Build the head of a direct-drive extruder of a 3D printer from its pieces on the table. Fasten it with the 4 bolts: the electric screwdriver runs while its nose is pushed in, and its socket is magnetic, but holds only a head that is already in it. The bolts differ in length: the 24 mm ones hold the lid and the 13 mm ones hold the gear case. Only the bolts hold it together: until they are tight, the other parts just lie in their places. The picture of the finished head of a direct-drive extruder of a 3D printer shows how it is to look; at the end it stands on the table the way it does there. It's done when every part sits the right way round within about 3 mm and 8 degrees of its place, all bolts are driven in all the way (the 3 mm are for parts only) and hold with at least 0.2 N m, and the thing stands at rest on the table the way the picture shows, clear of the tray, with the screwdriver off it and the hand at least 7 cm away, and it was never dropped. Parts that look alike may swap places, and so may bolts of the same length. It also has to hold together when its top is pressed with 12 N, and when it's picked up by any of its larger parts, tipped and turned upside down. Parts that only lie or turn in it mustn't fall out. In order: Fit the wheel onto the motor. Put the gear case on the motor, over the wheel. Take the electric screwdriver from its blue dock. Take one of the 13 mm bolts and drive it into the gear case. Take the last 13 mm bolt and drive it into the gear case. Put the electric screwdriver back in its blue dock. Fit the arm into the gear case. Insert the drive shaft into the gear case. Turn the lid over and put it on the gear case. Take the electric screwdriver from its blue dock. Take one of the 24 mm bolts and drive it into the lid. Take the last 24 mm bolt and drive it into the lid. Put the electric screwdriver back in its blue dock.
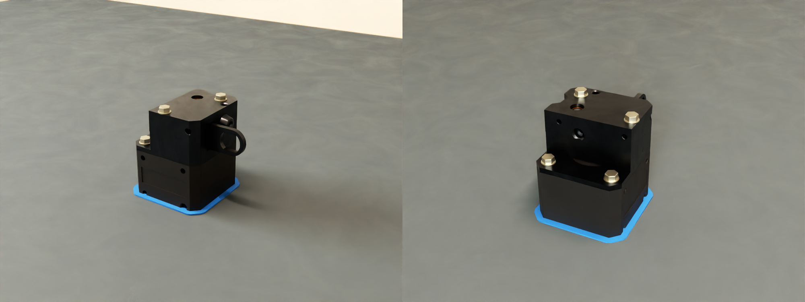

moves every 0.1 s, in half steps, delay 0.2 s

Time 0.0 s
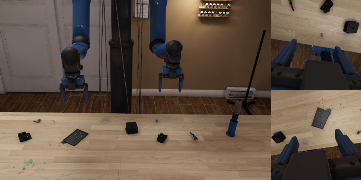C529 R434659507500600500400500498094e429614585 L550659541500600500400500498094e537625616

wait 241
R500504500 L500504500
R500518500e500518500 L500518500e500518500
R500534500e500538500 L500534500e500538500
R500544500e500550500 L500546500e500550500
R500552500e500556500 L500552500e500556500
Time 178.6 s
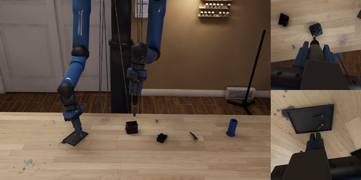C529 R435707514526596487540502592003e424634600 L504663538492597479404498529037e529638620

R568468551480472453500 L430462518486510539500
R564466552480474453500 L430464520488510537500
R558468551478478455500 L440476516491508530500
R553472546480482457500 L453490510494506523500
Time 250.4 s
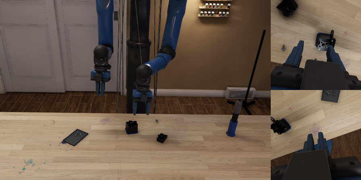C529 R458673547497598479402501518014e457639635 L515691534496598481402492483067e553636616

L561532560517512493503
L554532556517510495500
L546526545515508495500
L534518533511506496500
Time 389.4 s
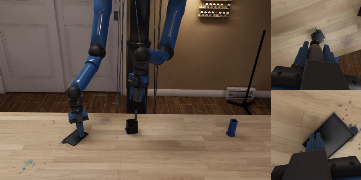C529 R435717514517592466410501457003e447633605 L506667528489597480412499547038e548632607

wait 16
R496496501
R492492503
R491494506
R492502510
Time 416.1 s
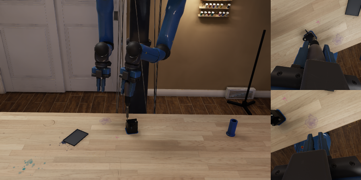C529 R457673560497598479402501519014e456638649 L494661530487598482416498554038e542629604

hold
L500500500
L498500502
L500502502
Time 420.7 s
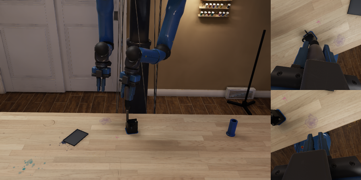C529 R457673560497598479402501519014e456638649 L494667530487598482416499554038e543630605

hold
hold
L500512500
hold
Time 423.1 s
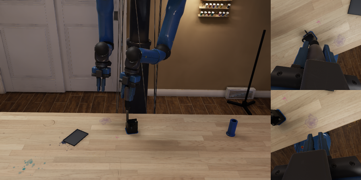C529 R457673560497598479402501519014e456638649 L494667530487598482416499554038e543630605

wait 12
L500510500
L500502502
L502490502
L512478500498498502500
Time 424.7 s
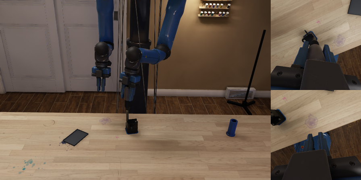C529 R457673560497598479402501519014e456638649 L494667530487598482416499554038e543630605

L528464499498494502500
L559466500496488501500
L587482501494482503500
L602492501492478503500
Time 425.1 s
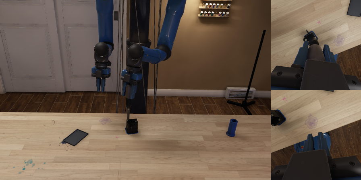C529 R457673559497598479402501519014e456638649 L497663530486597481415498552038e544630606

L603496496494478501500
L603496494496478501500
L602496492496476501500
L604494492496474501500
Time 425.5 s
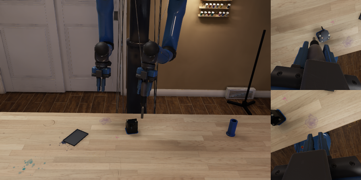C529 R457673560497598479402501519014e456638649 L518660530487596475408498539038e553634612

L605494494496474501500
L605496494498474500500
L604498492498474498500
L605498494500474498500
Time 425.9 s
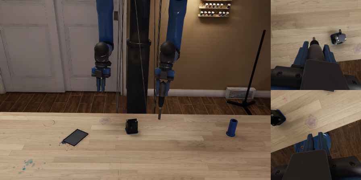C529 R457673560497598479402501519014e456638649 L541660528491595470402498521038e560636617

L605498496500472500500
L603496496500472500500
L603498498500474498500
L606498500500474498500
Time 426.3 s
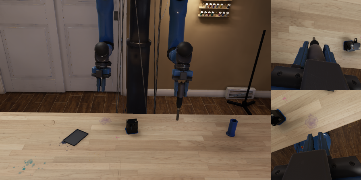C529 R457673560497598479402501519014e456638649 L564659527497595468400498501038e565637618

L606496500500474500500
L604496500502474500500
L602496501502474500500
L600496501502474500500
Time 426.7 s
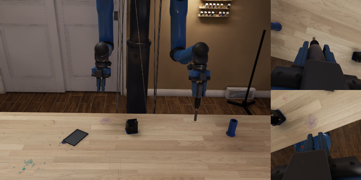C529 R457673560497598479402501519014e456638649 L588659527504595469402498481038e569636617

L602494501504476499500
L602494501504478501500
L602494501504478501500
L597494499506480501500
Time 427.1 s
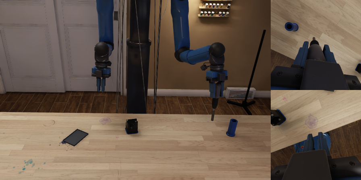C529 R457673560497598479402501519014e456638649 L610659528509596472407498462038e576634611

L589494501507482503500
L569496502505486503500
L547496504504490501500
L525496504
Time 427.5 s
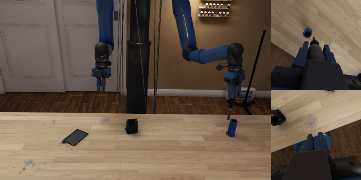C529 R457673560497598479402501519014e456638649 L632658528511597478414498448038e586629604

hold
L498498500500500500500
hold
hold
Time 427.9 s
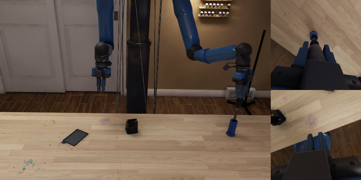C529 R457673560497598479402501519014e456638649 L639658528511597480417498445038e590627602

hold
hold
hold
hold
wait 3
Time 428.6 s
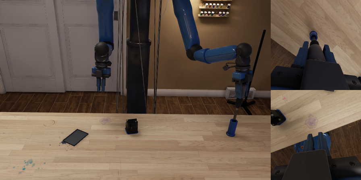C529 R457673560497598479402501519014e456638649 L639659528511597480417498445038e590627602

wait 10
L500500502
L500512502
L500524502
L498534502
L498540502
L500546500
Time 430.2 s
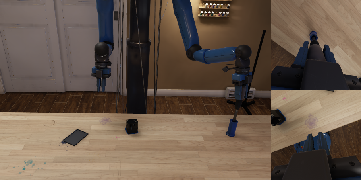C529 R457673560497598479402501519014e456638649 L639662528511597480417498445038e589628603

L500548502
L500546502
L500540502
L500530502
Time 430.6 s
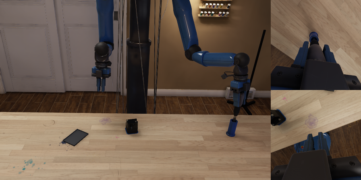C529 R457673560497598479402501519014e456638649 L639672528511597480417498445038e588629605

L498524500
L498518498
L498512500
L500504500
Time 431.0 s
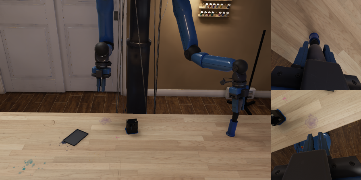C529 R457673560497598479402501519014e456638649 L639680528511597480417498445038e587630605

L500502500500500500525
hold
hold
hold
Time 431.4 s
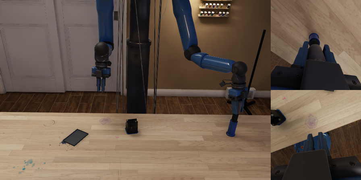C529 R457673560497598479402501519014e456638649 L639682528511597480417498445038e587630605

hold
hold
hold
hold
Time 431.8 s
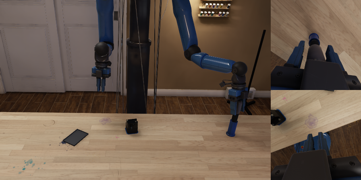C529 R457673560497598479402501519014e456638649 L639683528511597480417498445063e587630605

hold
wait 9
R500500500500500500514 L499498504500500500504
L494494511
R500498500500500500528 L488490522
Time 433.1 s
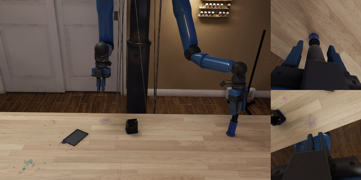C529 R457673560497598479402501519014e456638649 L639683528511597480417498445063e587630605

L480488536
R498500500500500500540 L477486543
R498500502500500500527 L475484545
R500500502500500500526 L477484543500500500504
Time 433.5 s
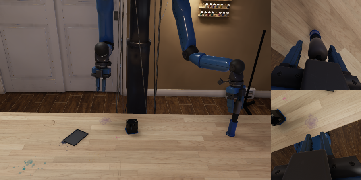C529 R457673560497598479402501519029e456638648 L636681533511597480417498445067e585632610

L481488534
L488492522
L494496511
hold
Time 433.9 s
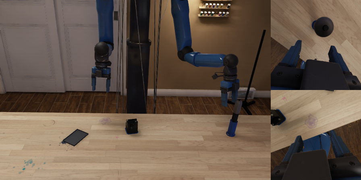C529 R457673560497598479402501519070e456638649 L631677542511597480417498445071e579635618

hold
R500498500
hold
hold
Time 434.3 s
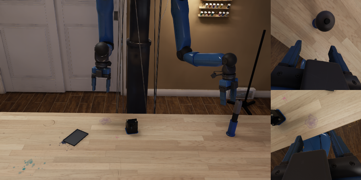C529 R457673560497598479402501519070e456638649 L630677543511597480417498445071e579636619

hold
hold
hold
hold
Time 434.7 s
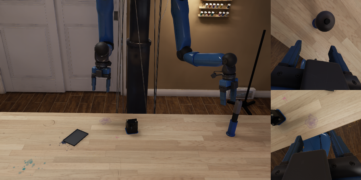C529 R457673560497598479402501519070e456638649 L630677543511597480417498445071e579636619

hold
hold
hold
hold
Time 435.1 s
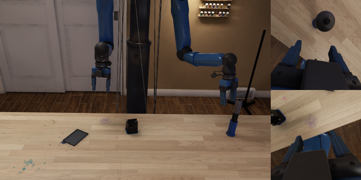C529 R457673560497598479402501519070e456638649 L630677543511597480417498445071e579636619

done
